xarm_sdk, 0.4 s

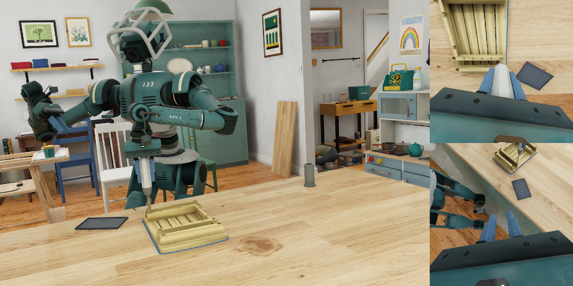R 374 -173 303, 0 64 -77, 97 17 15, 24. L 483 256 158, 0 0 -100, 51 -86 0, 30. Base. Camera 1465 946 447, -90 -41 -16, -40 91 -8
right.set_servo_cartesian([374.3, -173.5, 303.1, 169.1, -38.5, 106.9])
right.set_gripper_position(183)
left.set_servo_cartesian([482.8, 255.6, 157.6, -180.0, 0.1, 30.4])
left.set_gripper_position(233)
base.move(0.0, 0.0, 0.0)

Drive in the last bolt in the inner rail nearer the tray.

right.set_servo_cartesian([375.0, -173.2, 302.9, 169.1, -38.5, 106.9])
left.set_servo_cartesian([482.7, 255.4, 151.4, -180.1, 0.3, 30.4])
left.set_gripper_position(0)
base.move(-0.1, 0.0, 0.0)
